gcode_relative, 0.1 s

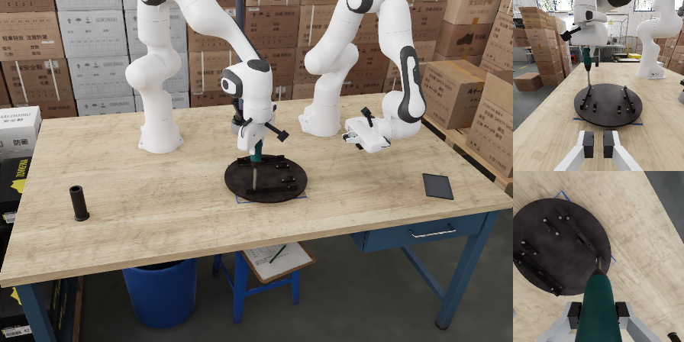R 492 -73 210, 1 2 -100, 75 -67 0, 36. L 430 289 169, 3 -99 -10, -100 -3 0, 10. Camera 1710 -426 961, -80 23 -56, 26 97 4

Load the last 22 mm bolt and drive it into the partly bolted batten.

T1 G91 G1 X0.0 Y0.0 Z0.0 A0.0 B0.0 C0.0 S26.6
T2 G91 G1 X0.0 Y0.0 Z0.0 A0.0 B0.0 C0.0 S9.9
